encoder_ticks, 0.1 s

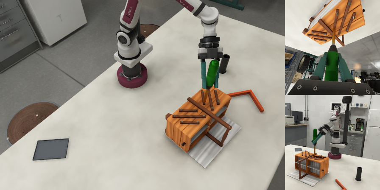R joints -13 14 105 -66 59 76, 460 -42 284, 44 -51 -74, 75 66 0, 32. Camera 645 -603 921, -44 45 -78, 77 64 -6
1901,2209,3242,1298,2722,2911,32

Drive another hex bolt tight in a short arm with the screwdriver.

1900,2212,3246,1294,2718,2920,1
